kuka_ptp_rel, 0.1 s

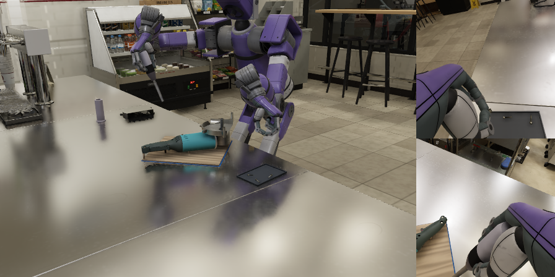R joints 113 47 -56 104 73 -96 70, 549 -158 309, -13 32 -94, 95 -22 -21, 29, tips 15 23 124, 23 67 125, 6 67 125, -10 43 55. L joints 64 12 7 94 -31 -110 82, 562 411 127, 33 3 -94, 22 -97 5, 0, tips 18 -39 106, 19 -52 108, 7 -45 63, -10 -43 56. Torso joints 382. Base. Camera 1621 1036 572, -72 -60 -34, -63 78 -2

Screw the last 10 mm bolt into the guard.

R: PTP_REL {A1 -0.34, A2 -2.08, A3 0.18, A4 -2.05, A5 0.18, A6 -0.31, A7 4.49}
R: GRIP(14.0)
L: PTP_REL {A1 -0.53, A2 -0.39, A3 0.89, A4 2.90, A5 4.84, A6 0.75, A7 -4.78}
